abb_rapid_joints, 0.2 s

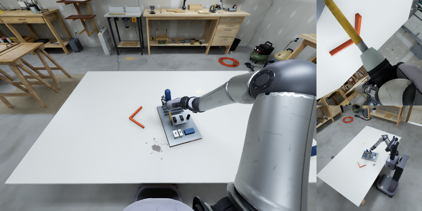R joints 134 15 5 107 -84 49 -67, 564 -49 957, 90 35 -26, -42 87 -26, 0, tips 14 55 98, 17 60 105, 4 32 102, -11 49 102. Torso joints 740. Base. Head 0 50. Camera 129 -2 1409, 65 0 -76, 0 -100 0
MoveAbsJ [134.3,14.6,4.5,107.2,-84.2,48.9,-66.5], vmax, fine, tool0;
g_MoveTo 0.0;
Set_thumb [14.1,54.8,98.4];
Set_index [17.3,60.4,104.8];
Set_middle [4.2,32.0,101.5];
Set_ring [-10.6,48.6,102.1];
Set_torso [740.5];
Set_base [0.0,0.0,0.0];
Set_head [-0.1,49.6];

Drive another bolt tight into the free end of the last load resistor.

MoveAbsJ [127.2,15.2,8.6,97.7,-82.1,52.5,-67.5], vmax, fine, tool0;
Set_thumb [15.9,68.5,89.7];
Set_index [17.0,53.5,103.7];
Set_middle [4.7,28.6,99.4];
Set_ring [-10.7,49.1,102.1];
